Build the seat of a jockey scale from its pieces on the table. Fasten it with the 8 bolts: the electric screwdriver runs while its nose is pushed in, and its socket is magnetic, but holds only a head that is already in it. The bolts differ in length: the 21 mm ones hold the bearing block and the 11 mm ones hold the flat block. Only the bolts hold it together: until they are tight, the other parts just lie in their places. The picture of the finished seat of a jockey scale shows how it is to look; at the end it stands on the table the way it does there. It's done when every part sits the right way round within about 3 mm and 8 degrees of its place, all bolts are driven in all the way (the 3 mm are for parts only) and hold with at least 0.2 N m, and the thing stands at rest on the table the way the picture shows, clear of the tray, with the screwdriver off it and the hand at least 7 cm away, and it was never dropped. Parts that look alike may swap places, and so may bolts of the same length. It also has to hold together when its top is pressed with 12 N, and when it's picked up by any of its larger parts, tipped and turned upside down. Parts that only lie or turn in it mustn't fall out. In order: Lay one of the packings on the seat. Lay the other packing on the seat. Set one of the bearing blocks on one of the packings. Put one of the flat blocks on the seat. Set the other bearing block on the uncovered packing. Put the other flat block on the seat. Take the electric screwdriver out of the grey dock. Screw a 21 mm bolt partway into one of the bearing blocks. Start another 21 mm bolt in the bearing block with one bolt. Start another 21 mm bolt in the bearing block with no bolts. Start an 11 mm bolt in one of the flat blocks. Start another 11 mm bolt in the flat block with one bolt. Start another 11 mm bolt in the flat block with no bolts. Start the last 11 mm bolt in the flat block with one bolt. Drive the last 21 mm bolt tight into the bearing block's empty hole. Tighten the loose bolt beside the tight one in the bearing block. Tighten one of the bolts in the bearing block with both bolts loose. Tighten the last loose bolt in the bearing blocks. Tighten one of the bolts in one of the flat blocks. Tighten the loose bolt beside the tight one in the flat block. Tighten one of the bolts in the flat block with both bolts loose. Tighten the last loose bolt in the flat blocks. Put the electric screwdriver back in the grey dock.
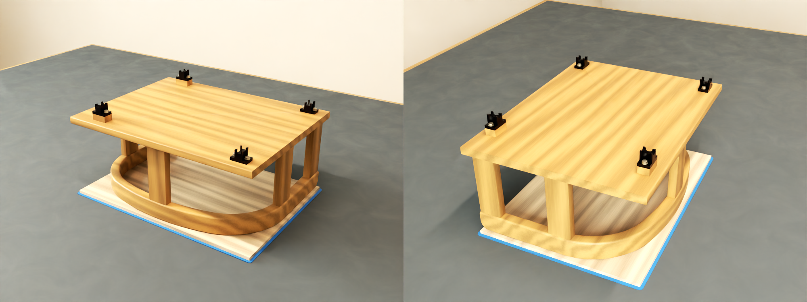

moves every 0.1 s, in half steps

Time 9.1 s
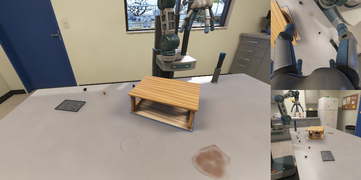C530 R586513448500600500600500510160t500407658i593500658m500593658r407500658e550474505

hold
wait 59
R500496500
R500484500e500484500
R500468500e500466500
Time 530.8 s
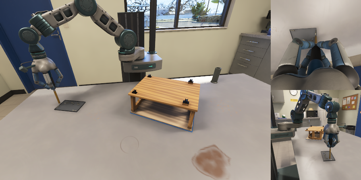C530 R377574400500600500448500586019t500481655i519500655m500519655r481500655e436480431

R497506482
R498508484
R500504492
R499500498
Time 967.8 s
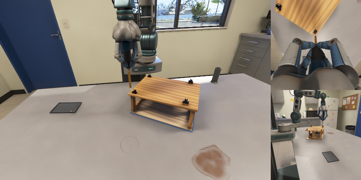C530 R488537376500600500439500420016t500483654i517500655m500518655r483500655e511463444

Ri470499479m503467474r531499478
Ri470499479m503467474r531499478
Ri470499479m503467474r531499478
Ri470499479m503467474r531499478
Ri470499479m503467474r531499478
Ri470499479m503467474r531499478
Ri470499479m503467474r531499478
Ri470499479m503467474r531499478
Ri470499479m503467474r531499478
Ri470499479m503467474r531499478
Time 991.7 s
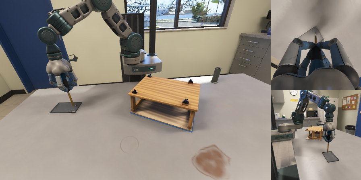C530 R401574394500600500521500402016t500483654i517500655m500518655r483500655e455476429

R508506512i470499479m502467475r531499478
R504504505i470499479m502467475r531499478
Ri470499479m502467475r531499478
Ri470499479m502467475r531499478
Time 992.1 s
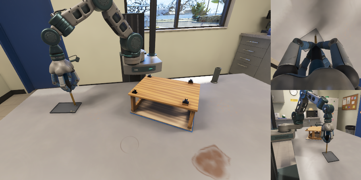C530 R402575396500600500521500402016t500483654i517500655m500518655r483500655e455475430

Ri470499479m502467475r531499478
Ri470499479m502467475r531499478
Ri470499479m502467475r531499478
Ri470499479m502467475r531499478
R500500500i470499479m502467475r531499478
R500502500i470499479m502467475r531499478
R500504500i470499479m502467475r531499478
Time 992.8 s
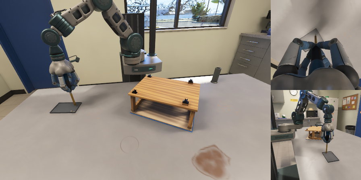C530 R402576396500600500521500402016t500483654i517500655m500518655r483500655e455475430

Ri470499479m502467475r531499478
R500502500i470499479m502467475r531499478
R500504500i470499479m502467475r531499478
Ri470499479m502467475r531499478
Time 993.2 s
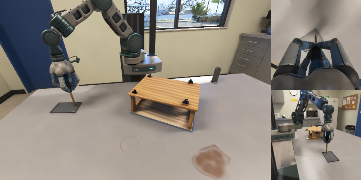C530 R402577396500600500521500402016t500483654i517500655m500518655r483500655e455475430

R500504500i470499479m502467475r531499478
Ri470499479m502467475r531499478
Ri470499479m502467475r531499478
Ri470499479m502467475r531499478
Ri470499479m502467475r531499478
Ri470499479m502467475r531499478
Ri470499479m502467475r531499478
Ri470499479m502467475r531499478
Ri470499479m502467475r531499478
Ri470499479m502467475r531499478e490492503
R498502499500510500500i470499479m502467475r531499478
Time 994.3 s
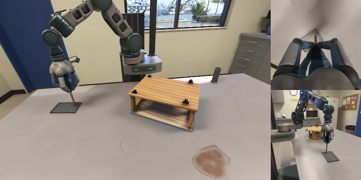C530 R402577396499600500521500402016t500483654i517500655m500518655r483500655e454475430

R491502498500528500500i470499479m502467475r531499478
R486502495500550500500i470499479m502467475r531499478
R479502491500570500500i470499479m502467475r531499478
R473502491500582500500i470499479m502467475r531499478
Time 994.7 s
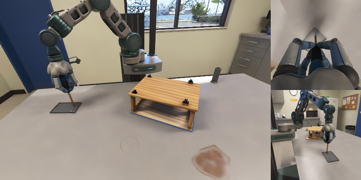C530 R399576395500600500486500401016t500483654i517500655m500518655r483500655e452476429

R473502493500584500500i470499479m502467475r531499478
R473502493500586500500i470499479m502467475r531499478
R474502495500586500500i470499479m502467475r531499478
R473502493499584502500i470499479m502467475r531499478
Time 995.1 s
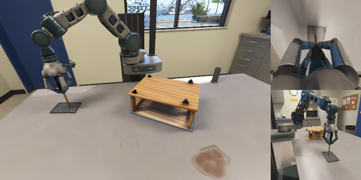C530 R393576393500600501430501429016t500483654i517500655m500518655r483500655e448480427

R475502492499584502500i470499479m502467475r531499478
R477500492500584500500i470499479m502467475r531499478
R476500494500586500500i470499479m502467475r531499478
R476500494499586502500i470499479m502467475r531499478
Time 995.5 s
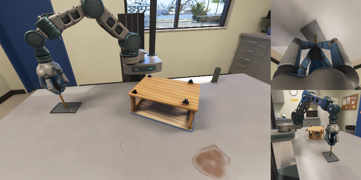C530 R388576392501600501401501485016t500483654i517500655m500518655r483500655e444483426

R478500494499584502500i470499479m502467475r531499478
R478500494498584501500i470499479m502467475r531499478
R476500494500584500500i470499479m502467475r531499478
R478500494500584500500i470499479m502467475r531499478
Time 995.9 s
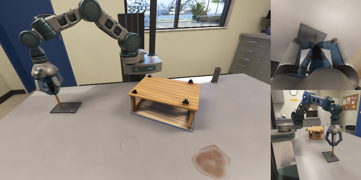C530 R383576391501600500412500547016t500483654i517500655m500518655r483500655e441487425

R479500491501584502500i470499479m502467475r531499478
R479500491501584502500i470499479m502467475r531499478
R479500493499584502500i470499479m502467475r531499478
R481502493498582501500i470499479m502467475r531499478
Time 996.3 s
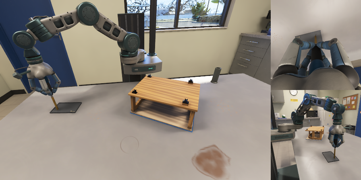C530 R379576389500600500457500590016t500483654i517500655m500518655r483500655e438490424

R483500492500576500500i470499479m502467475r531499478
R485500490501556502500i470499479m502467475r531499478
R487500489501526502500i470499479m502467475r531499478
R492498492498506501500i470499479m502467475r531499478
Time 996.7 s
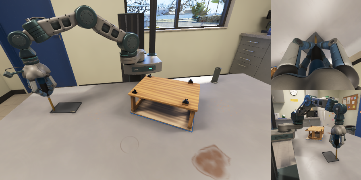C530 R375576387500600500497500600016t500483654i517500655m500518655r483500655e435494423

R495492495i470499479m502467475r531499478
R496486499i470499479m502467475r531499478
R499484498i470499479m502467475r531499478
R502490499499500502500i470499479m502467475r531499478
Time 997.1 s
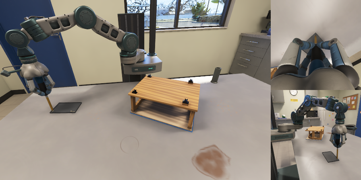C530 R374575386500600499497501600016t500483654i517500655m500518655r483500655e434493423

R505494505495500505500i470499479m502467475r531499478
R514498515491500511500i470499479m502467475r531499478
R526498526481500520500i470499479m502467475r531499478e569456533
R536498534474498526500i470499479m502467475r531499478
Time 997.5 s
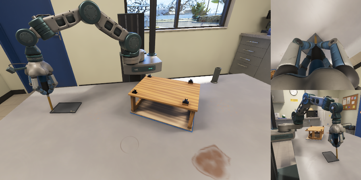C530 R377575389491599491497508600016t500483654i517500655m500518655r483500655e443487427

R540500539472498528500i470499479m502467475r531499478
R535504538474500526500i470499479m502467475r531499478
R533510537474500526500i470499479m502467475r531499478
R532512535472498528500i470499479m502467475r531499478
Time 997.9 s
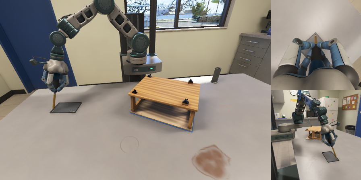C530 R384576396472592472492527596016t500483654i517500655m500518655r483500655e459478438

R532516535472498526500i470499479m502467475r531499478
R530524535472500526500i470499479m502467475r531499478
R528532534470500527500i470499479m502467475r531499478
R527534530469500525500i470499480m502467475r531499478
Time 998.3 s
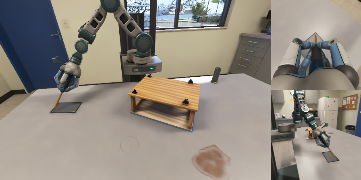C530 R391581403454575453483545588016t500483654i517500655m500518655r483500655e464477447

R526534528469500525500i470499480m502467475r531499478
R524536527471500524500i470499480m502467475r531499478
R519538524473500524500i470499480m502467475r531499478
R513534519477500521500i470499480m502467475r531499478
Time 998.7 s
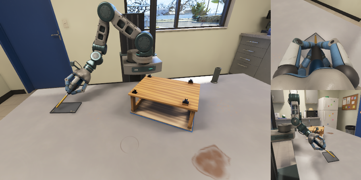C530 R396588408442554439474558577016t500483654i517500655m500518655r483500655e456490459

R507524511485500512500i470499480m502467475r531499478
R503512503493500506500i470499480m502467475r531499478
Ri470499480m502467475r531499478
Ri470499480m502467475r531499478
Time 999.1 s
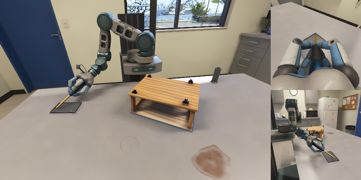C530 R396591410438546436470562573016t500483654i517500655m500518655r483500655e453499464

Ri470499480m502467475r531499478
Ri470499480m502467475r531499478
Ri470499480m502467475r531499478
R501500502i470499479m502467475r531499478
Ri470499479m502467475r531499478
Ri470499480m502467475r531499478
Ri470499480m502467475r531499478
Ri470499480m502467475r531499478
Ri470499480m502467475r531499478
Ri470499479m502467475r531499478
Ri470499479m502467475r531499478
Ri470499480m502467475r531499478
Ri470499480m502467475r531499478
Ri470499480m502467475r531499478
Ri470499479m502467475r531499478
Ri470499479m502467475r531499478
Ri470499480m502467475r531499478
Ri470499480m502467475r531499478
Ri470499480m502467475r531499478
Ri470499479m502467475r531499478
Ri470499479m502467475r531499478
Ri470499480m502467475r531499478
Ri470499480m502467475r531499478
Ri470499480m502467475r531499478
Ri470499479m502467475r531499478
Ri470499479m502467475r531499478
Ri470499480m502467475r531499478
Ri470499480m502467475r531499478
Ri470499480m502467475r531499478
Ri470499479m502467475r531499478
Ri470499479m502467475r531499478
Ri470499480m502467475r531499478
Ri470499480m502467475r531499478
Ri470499480m502467475r531499478
Ri470499479m502467475r531499478
Ri470499479m502467475r531499478
Ri470499480m502467475r531499478
Ri470499480m502467475r531499478
Ri470499480m502467475r531499478
Ri470499479m502467475r531499478
Ri470499479m502467475r531499478
R499500498m502467475r531499478
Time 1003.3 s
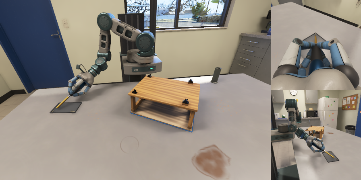C530 R396592410439546436470562573016t500483654i517500655m500518655r483500655e453499464

R497500497i470499480m502467475r531499478
R496502495i470499480m502467475r531499478
R495504495m502467475r531499478
R494504493i470499479m502467475r531499478
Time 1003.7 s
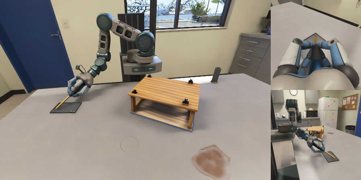C530 R396592409439546436470562573016t500483654i517500655m500518655r483500655e452500464

R494504493i470499479m502467475r531499478
R494502493m502467475r531499478
R496500495m502467475r531499478
R499500496m502467475r531499478
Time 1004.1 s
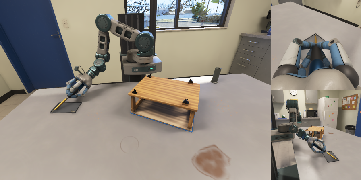C530 R394593407439546436470562573016t500483654i517500655m500518655r483500655e451501462

Rm502467475r531499478
Rm502467475r531499478
Rm502467475r531499478
Rm502467475r531499478
Rm502467475r531499478
R498500499m502467475r531499478
R497500497m502467475r531499478
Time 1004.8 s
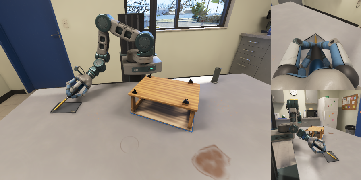C530 R394593407439546436470562573016t500483654i517500655m500518655r483500655e451501462

R496502495m502467475r531499478
R496502495m502467475r531499478
R497500497m502467475r531499478
R497500497m502467475r531499478
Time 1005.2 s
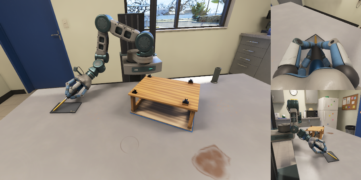C530 R393594406439546436470562573016t500483654i517500655m500518655r483500655e450501461

R496500495m502467475r531499478
R496498495m502467475r531499478
R497498497m502467475r531499478
R495500497m502467475r531499478
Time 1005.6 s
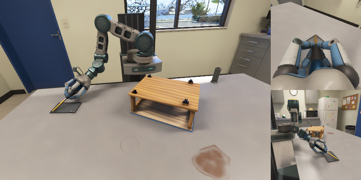C530 R393594405439546436470562573016t500483654i517500655m500518655r483500655e450501460

R495500497m502467475r531499478
R497500497i470499480m502467475r531499478
Ri470499480m502467475r531499478
Rm502467475r531499478
Rm502467475r531499478
Rm502467475r531499478
R497502497m502467475r531499478
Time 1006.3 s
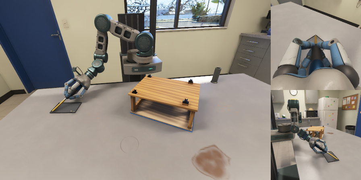C530 R392594405439546436470562573016t500483654i517500655m500518655r483500655e449501460

Rm502467475r531499478
Rm502467475r531499478
Rm502467475r531499478
Rm502467475r531499478
Ri470499479m502467475r531499478
Ri470499479m502467475r531499478
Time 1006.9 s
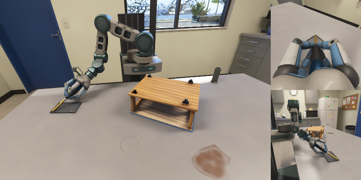C530 R392594405439546436470562573016t500483654i517500655m500518655r483500655e449501460

R497502497505496505500m502467475r531499478
R497502497514490515500m502467475r531499478
R499502498521486523500m502467475r531499478
R499502498523484525500m502467475r531499478
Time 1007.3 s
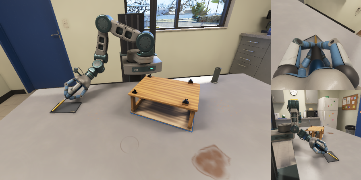C530 R392594405438545436458550576016t500483654i517500655m500517655r483500655e451502460

R499502496523482525500m502467475r531499478
R499502496524482527500i470499479m502467475r531499478
R499504496524482527500i470499479m502467475r531499478
R499504496523482525500i470499479m502467475r531499478
